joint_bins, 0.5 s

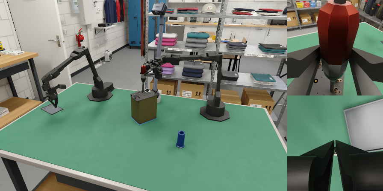R joints -28 15 102 7 69 -1, 407 -626 825, -4 15 -99, -49 -86 -11, 2. L joints 87 6 91 -73 55 -93, 245 -20 1081, 81 -50 -31, -52 -86 3, 33. Camera 1341 318 1507, -85 -26 -45, -29 96 0

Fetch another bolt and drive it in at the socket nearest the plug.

161 108 146 165 148 169 0 128 128 128 128 128 128 88
